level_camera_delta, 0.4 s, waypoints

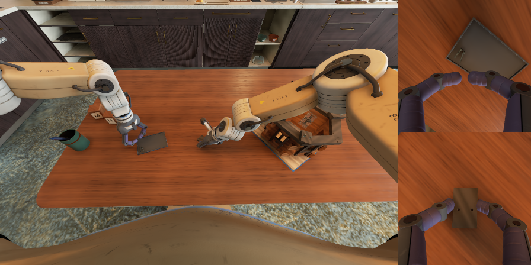R 22 554 338, -35 87 35, 71 0 71, 27, tips 0 -21 145, 0 22 146. L -276 518 317, -3 100 -5, 54 5 84, 7, tips 0 12 130, 0 -11 131. Base. Head 0 55. Camera 597, 0 82 57, 100 0 0

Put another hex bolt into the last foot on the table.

R500500500500500500486t500525489i500461479 L497533500493541507501t500500500i500500500 B500500500 E500500
